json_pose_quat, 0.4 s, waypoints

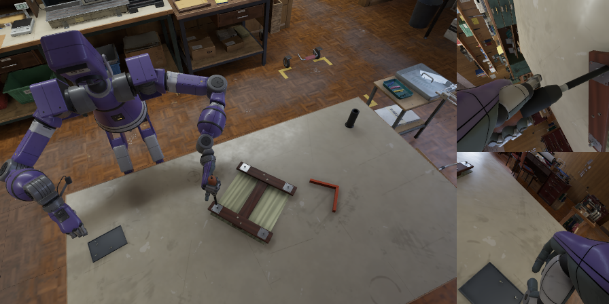R 558 -211 173, -1 -1 -100, 94 34 -1, 4, tips 17 33 107, 18 61 108, 7 44 74, -10 40 66. L 635 329 178, 81 47 -36, -47 88 9, 0, tips 65 -96 79, 21 -29 72, 5 -26 64, -11 -25 57. Base. Camera 1136 202 1119, -58 19 -79, 37 93 -5
{"right": {"position": [0.558, -0.211, 0.173], "rotation": [0.001, 0.574, 0.819, -0.006], "gripper": 0.004, "thumb": [0.017, 0.033, 0.107], "index": [0.018, 0.061, 0.108], "middle": [0.007, 0.044, 0.074], "ring": [-0.010, 0.040, 0.066]}, "left": {"position": [0.635, 0.329, 0.178], "rotation": [0.539, -0.176, 0.804, 0.177], "gripper": 0.000, "thumb": [0.065, -0.096, 0.079], "index": [0.021, -0.029, 0.072], "middle": [0.005, -0.026, 0.064], "ring": [-0.011, -0.025, 0.057]}, "base": [0.000, 0.000, 0.000]}

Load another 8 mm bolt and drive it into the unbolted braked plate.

{"right": {"gripper": 0.005}, "left": {"position": [0.632, 0.328, 0.179], "rotation": [0.540, -0.175, 0.804, 0.177], "thumb": [0.064, -0.096, 0.080], "index": [0.021, -0.030, 0.069], "middle": [0.006, -0.029, 0.061], "ring": [-0.012, -0.027, 0.053]}}
